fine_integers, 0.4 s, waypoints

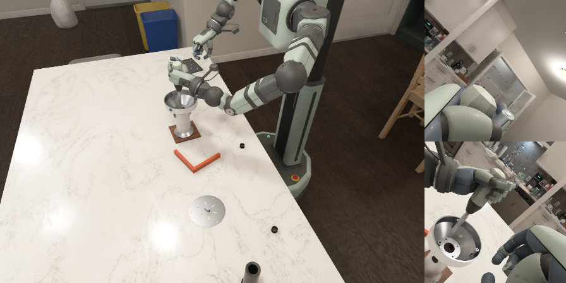R 441 74 1043, 15 19 -97, 96 21 19, 6, tips 14 26 90, 15 53 92, 6 37 62, -9 34 55. L 562 136 1093, 6 -97 23, -98 -10 -17, 0, tips 31 -51 87, 17 -31 65, 5 -28 62, -7 -24 58. Base. Camera 701 1076 1613, -21 -68 -70, -96 29 -1
44067,7429,104345,19327,24459,3843,613,1434,2625,9034,1469,5323,9160,557,3674,6223,-855,3392,5510,56163,13563,109306,10003,-11258,15054,0,3135,-5084,8745,1663,-3057,6479,479,-2753,6169,-713,-2411,5816,0,0,0

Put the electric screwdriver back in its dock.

44043,7419,104357,19324,24457,3847,608,1425,2636,9033,1440,5387,9169,555,3682,6241,-854,3391,5520,56112,13602,109032,10033,-11306,15031,0,2815,-6162,8179,1676,-3658,4279,479,-3653,4369,-740,-3591,3992,-6,6,1
